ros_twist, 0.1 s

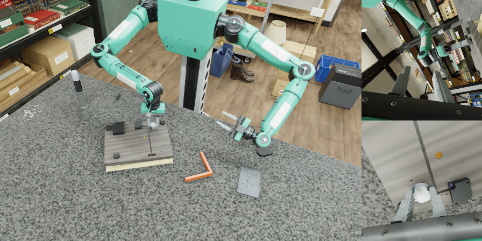R 567 38 848, 0 -1 -100, 46 -89 1, 29. L 478 352 952, 1 -97 25, 62 -19 -76, 42. Base. Camera 1358 484 1751, -67 -26 -69, -41 91 6

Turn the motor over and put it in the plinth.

right_twist: {linear: {x: -0.005, y: -0.002, z: -0.002}, angular: {x: -0.31, y: -0.12, z: -0.05}}
right_gripper: {position: 0.019}
left_twist: {linear: {x: 0.000, y: 0.000, z: 0.000}, angular: {x: 0.00, y: 0.00, z: 0.00}}
left_gripper: {position: 0.042}
cmd_vel: {linear: {x: 0.000, y: 0.000}, angular: {z: 0.00}}
